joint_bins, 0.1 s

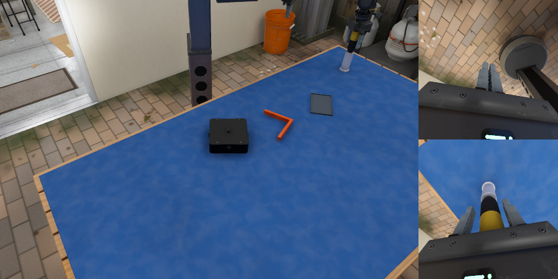R joints 85 -3 -126 45 -60 21 -55, 637 -106 148, 0 0 -100, 35 -94 0, 58. L joints 88 41 -125 113 -56 -15 -54, 420 300 132, 0 0 -100, -53 -85 0, 3. Torso joints 853. Base. Camera -159 -1459 873, 4 71 -70, 100 -7 -2

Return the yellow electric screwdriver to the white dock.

130 129 129 130 127 128 129 134 128 128 128 128 128 128 128 25 128 128 128 128
